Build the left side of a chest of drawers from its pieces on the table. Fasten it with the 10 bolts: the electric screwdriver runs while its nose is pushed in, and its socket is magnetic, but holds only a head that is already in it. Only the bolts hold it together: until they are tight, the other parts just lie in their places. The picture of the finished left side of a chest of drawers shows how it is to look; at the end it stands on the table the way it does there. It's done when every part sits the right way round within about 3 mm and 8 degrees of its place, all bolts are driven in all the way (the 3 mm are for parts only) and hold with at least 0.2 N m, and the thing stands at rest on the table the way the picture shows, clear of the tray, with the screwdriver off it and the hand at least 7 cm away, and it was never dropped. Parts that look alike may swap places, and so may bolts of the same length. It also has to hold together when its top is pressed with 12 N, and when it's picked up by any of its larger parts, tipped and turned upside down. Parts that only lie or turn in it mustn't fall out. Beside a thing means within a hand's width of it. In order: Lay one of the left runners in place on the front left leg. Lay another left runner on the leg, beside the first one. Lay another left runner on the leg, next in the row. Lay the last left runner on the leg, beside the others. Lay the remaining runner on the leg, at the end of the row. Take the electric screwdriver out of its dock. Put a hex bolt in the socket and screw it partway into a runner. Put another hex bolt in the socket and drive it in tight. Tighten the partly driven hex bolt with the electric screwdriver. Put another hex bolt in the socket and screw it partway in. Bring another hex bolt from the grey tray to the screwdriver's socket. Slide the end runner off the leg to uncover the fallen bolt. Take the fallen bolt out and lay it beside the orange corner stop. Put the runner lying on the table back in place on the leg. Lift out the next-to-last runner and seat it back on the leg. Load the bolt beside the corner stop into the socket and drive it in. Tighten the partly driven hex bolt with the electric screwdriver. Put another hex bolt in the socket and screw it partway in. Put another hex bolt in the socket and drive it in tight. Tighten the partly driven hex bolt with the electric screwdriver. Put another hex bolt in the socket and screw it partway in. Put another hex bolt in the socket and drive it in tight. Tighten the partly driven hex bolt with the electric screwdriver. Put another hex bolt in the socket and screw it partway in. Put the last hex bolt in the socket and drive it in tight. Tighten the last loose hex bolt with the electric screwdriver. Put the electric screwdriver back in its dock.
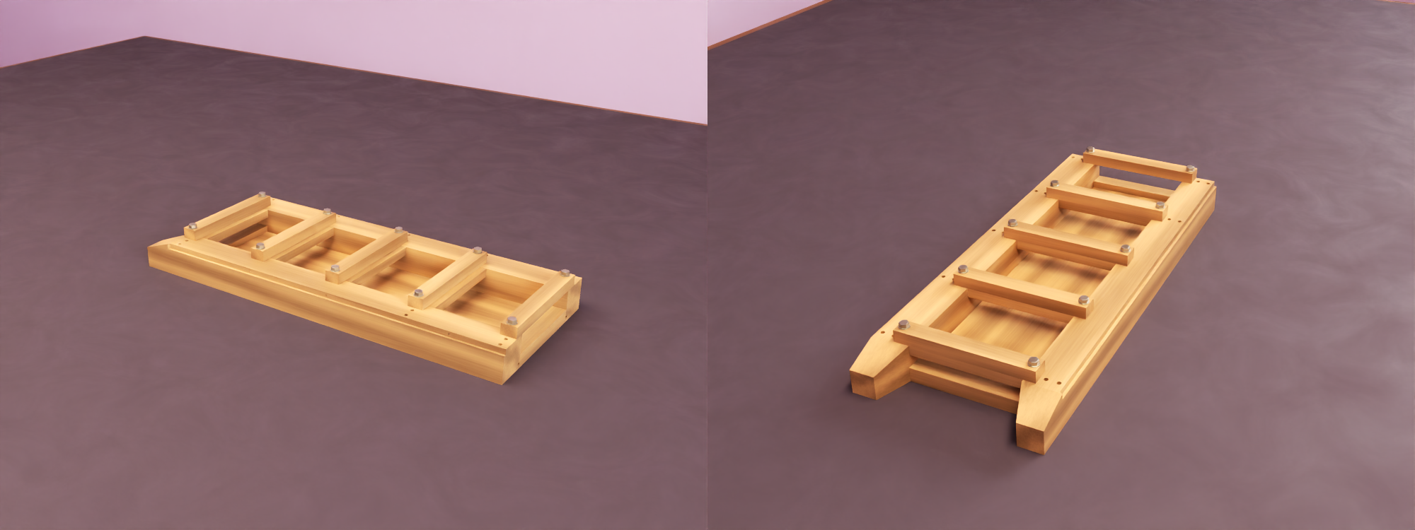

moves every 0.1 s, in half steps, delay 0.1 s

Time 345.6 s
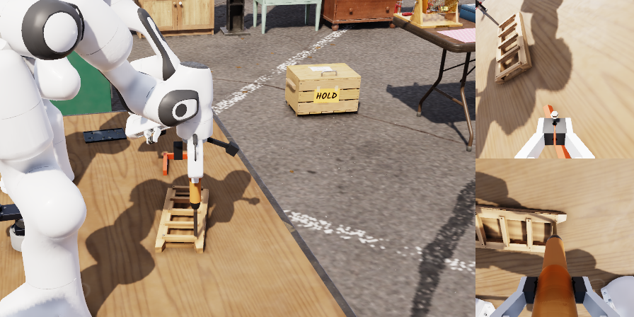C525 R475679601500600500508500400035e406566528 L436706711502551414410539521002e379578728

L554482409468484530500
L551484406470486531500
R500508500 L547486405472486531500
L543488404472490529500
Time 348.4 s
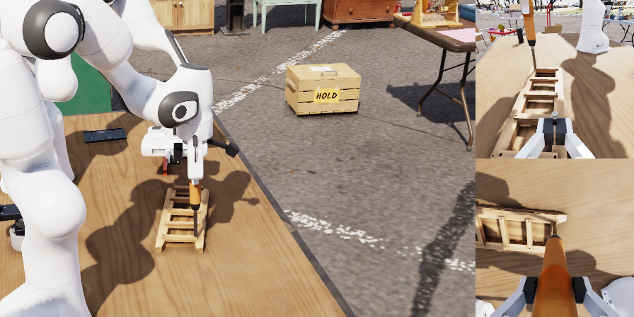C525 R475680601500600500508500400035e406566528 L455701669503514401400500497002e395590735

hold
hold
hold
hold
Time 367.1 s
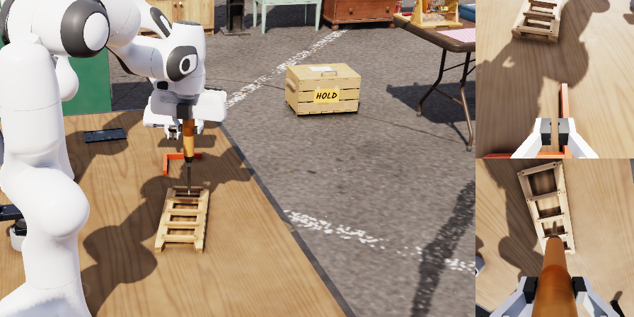C525 R471664631500600501597501477035e412568536 L447708729503563422401491489007e382580731

R524526437 L454514593532498504500
R515528456 L448514590532496504500
R507526473500500498500 L443514587531496506500
R503522486 L437516584531496506500
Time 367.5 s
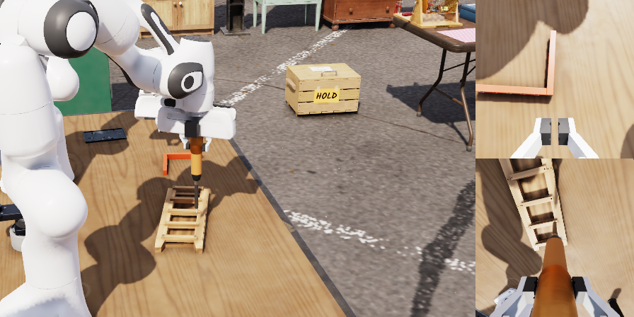C525 R475671619500600501597501477035e411567533 L436711749503578438402491484007e378578729

R501514496 L432518579532496504500
R500510498 L426518575532496504500
L425516573532494504500
R498502500 L424516569532494504500
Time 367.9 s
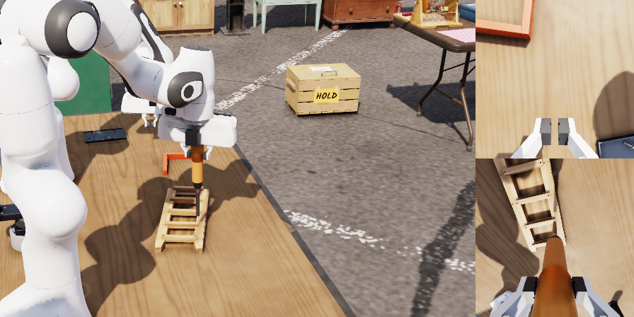C525 R476674618500600501597500477035e412567534 L421714766502590457403492479007e374576728

L418516564532496504500
L411518558530496504500
L408518554530494502500
L407516547532494502500
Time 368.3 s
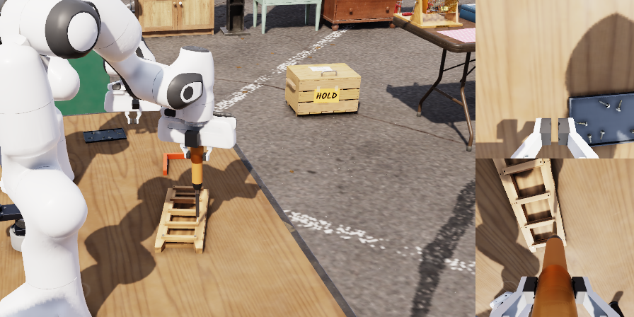C525 R475674618500600501597500477035e411567534 L403718780501597478404495473007e370575728

L415518539530494504500
L429524531524496503500
L447528522518498501500e490514531
L465528514512498500500
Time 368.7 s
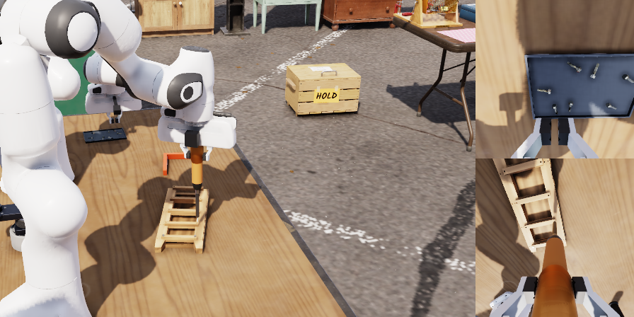C525 R475674618500600501597500477035e411567534 L386722788501600496405500469007e367577732

L485524505
L496520499
L500510500
L500504500
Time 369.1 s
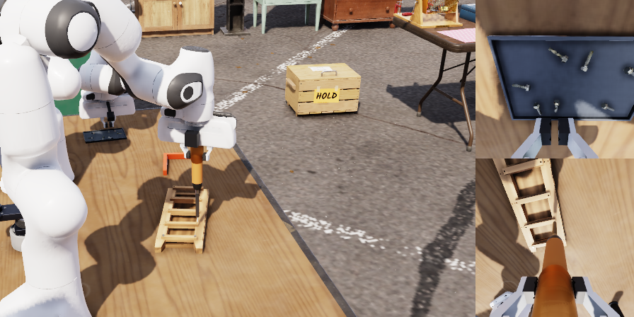C525 R475674618500600501597500477035e411567534 L383726789501600500405501468007e368579736

hold
hold
hold
hold
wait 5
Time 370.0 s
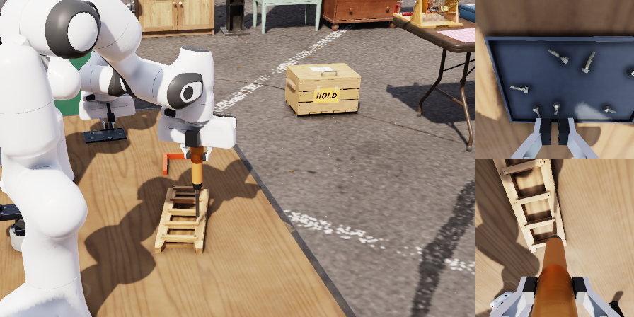C525 R475674618500600501597500477035e411567534 L383727789501600500405501468007e368579736

hold
hold
hold
hold
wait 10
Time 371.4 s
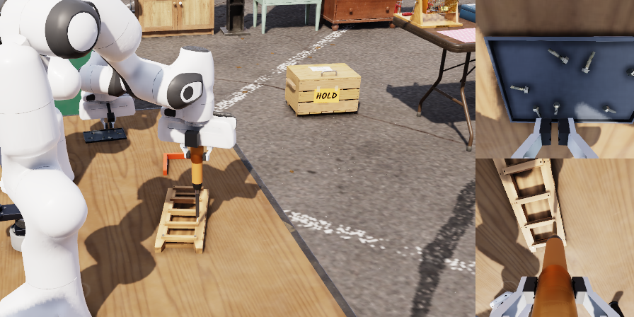C525 R475674618500600501597500477035e411567534 L383727789501600500405501468007e368579736

hold
hold
hold
hold
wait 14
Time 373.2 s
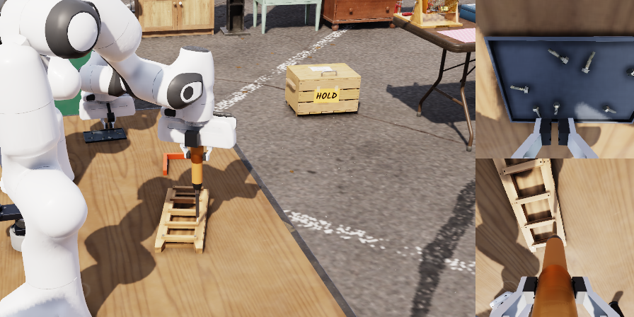C525 R475674618500600501597500477035e411567534 L383727789501600500405501468007e368579736

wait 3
L500502500500498500503
R500500500 L498506502
R498502498 L498506502500496500500
hold
